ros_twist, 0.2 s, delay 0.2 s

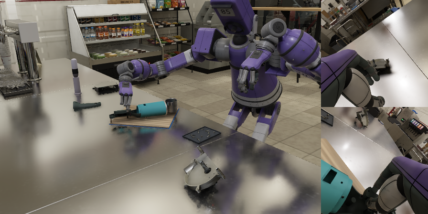R 564 -354 62, 20 5 -98, 66 73 18, 3, tips 16 34 124, 16 59 125, 7 45 63, -10 43 56. L 510 229 261, 0 0 -100, -98 17 0, 32, tips 15 -23 124, 24 -70 126, 7 -70 125, -10 -40 66. Base. Camera 1498 651 572, -72 -61 -34, -64 77 -2

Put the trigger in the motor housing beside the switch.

right_twist: {linear: {x: -0.002, y: -0.001, z: -0.010}, angular: {x: 0.00, y: 0.00, z: -0.02}}
right_gripper: {position: 0.000}
right_thumb: {thumb_x: 0.000, thumb_y: 0.000, thumb_z: 0.000}
right_index: {index_x: 0.000, index_y: 0.000, index_z: 0.000}
right_middle: {middle_x: 0.000, middle_y: 0.000, middle_z: 0.000}
right_ring: {ring_x: 0.000, ring_y: 0.000, ring_z: 0.000}
left_twist: {linear: {x: 0.000, y: 0.000, z: 0.000}, angular: {x: 0.00, y: 0.00, z: 0.00}}
left_gripper: {position: 0.032}
left_thumb: {thumb_x: 0.000, thumb_y: 0.000, thumb_z: 0.000}
left_index: {index_x: 0.000, index_y: 0.000, index_z: 0.000}
left_middle: {middle_x: 0.000, middle_y: 0.000, middle_z: 0.000}
left_ring: {ring_x: 0.000, ring_y: 0.000, ring_z: 0.000}
cmd_vel: {linear: {x: 0.000, y: 0.000}, angular: {z: 0.00}}
